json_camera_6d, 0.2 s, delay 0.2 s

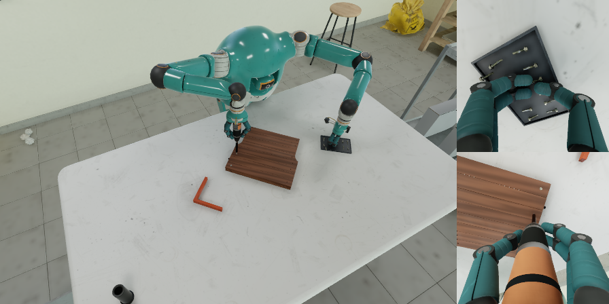R 39 -77 1237, 3 65 76, -100 -2 6, 26, tips 0 -22 145, 12 21 146, -12 21 146. L 538 -47 1415, 1 65 76, 64 -59 49, 2, tips 0 11 129, 12 -9 130, -12 -8 130. Base. Camera 1065, -1 -64 -77
{"right": {"position": [0.039, -0.077, 1.237], "rotation": [-0.055, 0.763, -0.644, -0.998, -0.023, 0.057], "gripper": 0.026, "thumb": [0.000, -0.022, 0.145], "index": [0.012, 0.021, 0.146], "middle": [-0.012, 0.021, 0.146]}, "left": {"position": [0.538, -0.047, 1.415], "rotation": [-0.764, -0.487, 0.422, 0.645, -0.587, 0.489], "gripper": 0.002, "thumb": [0.000, 0.011, 0.129], "index": [0.012, -0.009, 0.130], "middle": [-0.012, -0.008, 0.130]}, "base": [0.000, 0.000, 0.000]}

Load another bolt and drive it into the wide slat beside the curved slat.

{"right": {"position": [0.039, -0.077, 1.237], "rotation": [-0.055, 0.762, -0.645, -0.998, -0.024, 0.057], "gripper": 0.011, "thumb": [0.000, -0.005, 0.138], "index": [0.012, 0.009, 0.142], "middle": [-0.012, 0.009, 0.142]}, "left": {"position": [0.538, -0.046, 1.417], "rotation": [-0.762, -0.491, 0.422, 0.647, -0.586, 0.488], "gripper": 0.000, "thumb": [0.000, 0.009, 0.129], "index": [0.012, -0.005, 0.130], "middle": [-0.012, -0.005, 0.131]}, "base": [0.000, 0.000, 0.000]}
